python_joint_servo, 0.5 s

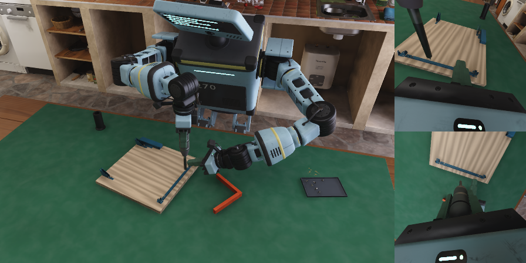R joints 133 10 -86 77 -81 100 -40, 543 -17 230, 0 -4 -100, -96 -30 1, 35. L joints 113 36 -107 99 -25 27 -89, 481 -13 71, -8 -90 -42, -99 11 -5, 0. Torso joints 348. Base. Camera 1317 261 889, -76 -23 -60, -27 96 -1
right.servo_j([2.316, 0.171, -1.499, 1.336, -1.420, 1.749, -0.690])
right.gripper.move(0.035)
left.servo_j([1.978, 0.629, -1.874, 1.733, -0.438, 0.474, -1.560])
left.gripper.move(0.000)
torso.move(0.348)
base.move(0.000, 0.000, 0.000)

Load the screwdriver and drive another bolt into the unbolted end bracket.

right.servo_j([2.260, 0.164, -1.543, 1.053, -1.492, 1.713, -0.873])
right.gripper.move(0.025)
left.servo_j([2.274, 0.258, -2.145, 1.729, -0.563, 0.533, -1.345])
torso.move(0.351)
